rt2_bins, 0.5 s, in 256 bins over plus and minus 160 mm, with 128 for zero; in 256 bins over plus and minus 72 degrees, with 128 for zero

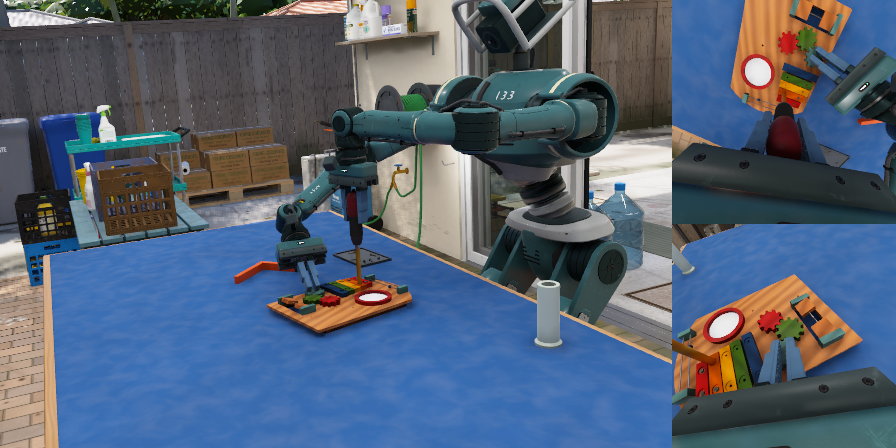R 598 -3 42, 8 83 -56, 100 -9 1, 8. L 490 15 185, 0 0 -100, 34 -94 0, 34. Base. Camera 1083 1354 520, -37 -90 -23, -92 39 -7

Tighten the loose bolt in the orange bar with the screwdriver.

0 128 128 128 128 128 128 234 128 128 127 128 128 128 254 128 128 128
